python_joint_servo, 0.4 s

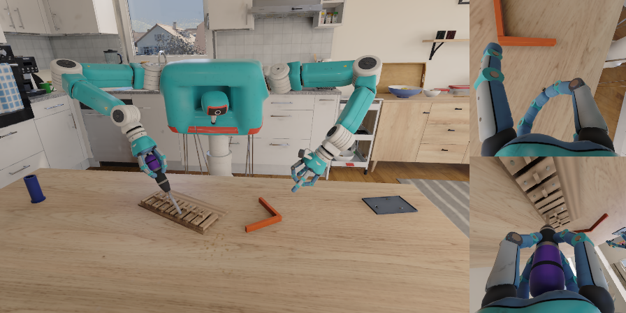R joints 85 62 -96 121 73 -35 1, 430 -122 156, 24 49 -84, 6 85 52, 28, tips 0 -21 123, 20 0 122, 0 21 122, -20 0 122. L joints 54 93 -88 115 -50 39 -103, 322 343 84, 0 -59 -80, -25 -78 58, 0, tips 0 5 111, 84 0 117, 0 -6 110, -84 0 117. Torso joints 446. Base. Camera 1140 234 535, -91 -12 -40, -13 99 -2
right.servo_j([1.483, 1.085, -1.673, 2.110, 1.278, -0.606, 0.017])
right.gripper.move(0.028)
right.move_thumb(0.000, -0.021, 0.123)
right.move_index(0.020, 0.000, 0.122)
right.move_middle(0.000, 0.021, 0.122)
right.move_ring(-0.020, 0.000, 0.122)
left.servo_j([0.938, 1.628, -1.543, 2.014, -0.879, 0.679, -1.805])
left.gripper.move(0.000)
left.move_thumb(0.000, 0.005, 0.111)
left.move_index(0.084, 0.000, 0.117)
left.move_middle(0.000, -0.006, 0.110)
left.move_ring(-0.084, 0.000, 0.117)
torso.move(0.446)
base.move(0.000, 0.000, 0.000)

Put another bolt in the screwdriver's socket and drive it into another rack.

right.servo_j([1.466, 1.068, -1.678, 2.095, 1.256, -0.600, 0.025])
right.gripper.move(0.014)
right.move_thumb(-0.001, 0.002, 0.110)
right.move_index(-0.006, -0.003, 0.107)
right.move_middle(-0.005, -0.009, 0.103)
right.move_ring(0.011, -0.003, 0.102)
left.servo_j([0.861, 1.525, -1.455, 2.067, -0.900, 0.591, -2.239])
left.move_thumb(0.000, 0.004, 0.109)
left.move_index(0.084, 0.000, 0.118)
left.move_middle(0.000, -0.004, 0.109)
torso.move(0.453)
base.move(0.000, 0.000, -0.001)
